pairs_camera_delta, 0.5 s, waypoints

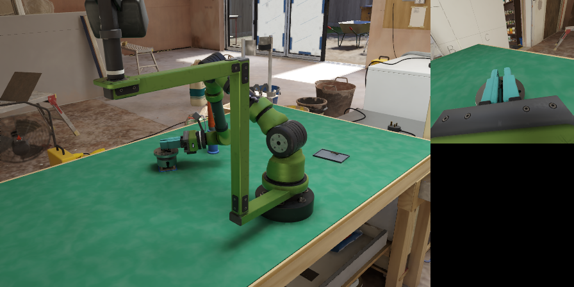R -186 2 1395, -99 12 1, -4 -37 93, 11. Camera 596, -3 -93 -37

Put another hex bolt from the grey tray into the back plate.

position x=+2 y=+2 z=+1 rotation rx=+0.2 ry=-0.8 rz=+2.9 grip=+15
